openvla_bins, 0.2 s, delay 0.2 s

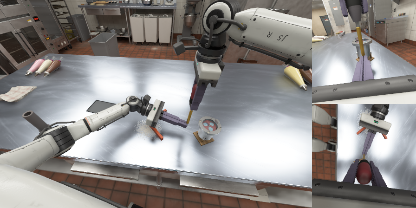R 141 -6 442, 0 71 70, 14 -70 70, 36. L 130 92 543, 93 36 -7, -31 68 -67, 1. Base. Head 18 45. Camera 512, 0 -71 -71

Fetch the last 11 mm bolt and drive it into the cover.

128 128 128 128 128 128 51 128 128 128 128 128 128 107 128 128 128 128 128
